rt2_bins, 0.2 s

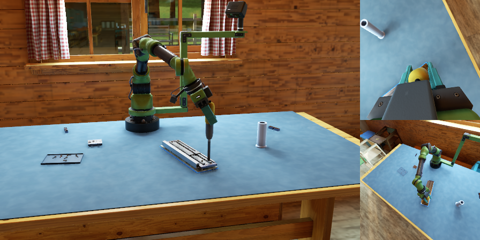R 542 197 186, 10 49 -86, 98 -20 0, 39. Camera 1844 -194 570, -94 20 -28, 20 98 0

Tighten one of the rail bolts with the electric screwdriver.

0 128 128 128 128 128 128 251
